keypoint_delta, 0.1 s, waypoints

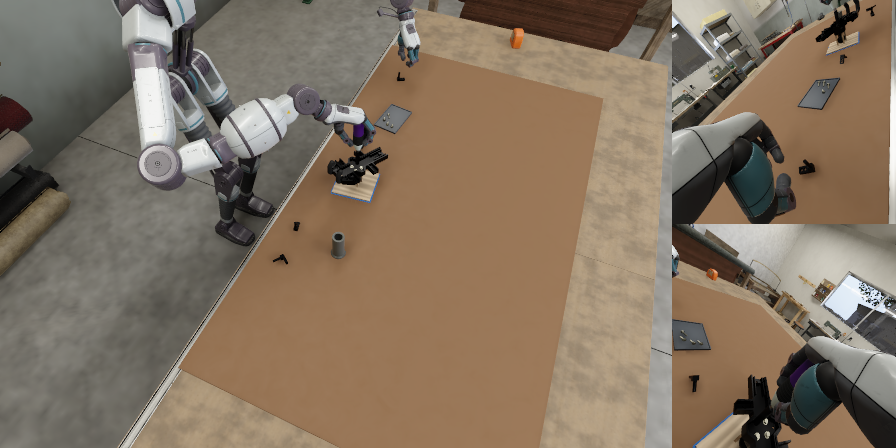R 64 1079 1135, 24 97 -3, 97 -24 9, 25, tips 21 38 152, 33 83 154, 8 84 154. L 295 1204 1740, 1 100 -1, -42 1 91, 9, tips 25 -37 133, 26 -79 136, 8 -54 93. Base. Camera 2033, 0 80 59, 100 0 0

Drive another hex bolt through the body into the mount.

R501503499511498503484505500t501523492i498489497m501488496 L501499500498501499498501499t500500500i500500500m500500499 B501500500
